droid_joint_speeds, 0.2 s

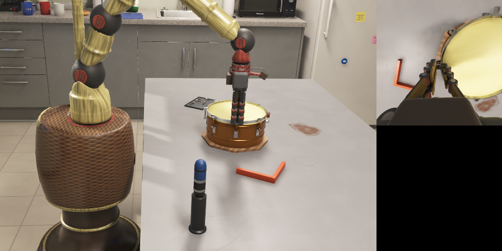R joints 23 22 7 97 0 54 167, 577 -226 133, 1 1 -100, 18 98 1, 15. Torso joints 64. Base. Camera 264 -1623 694, 9 92 -39, 100 -8 3

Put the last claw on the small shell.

[0.00, 0.00, 0.00, 0.00, 0.00, 0.00, 0.00, 0.77, 0.000, 0.000, 0.000, 0.00]
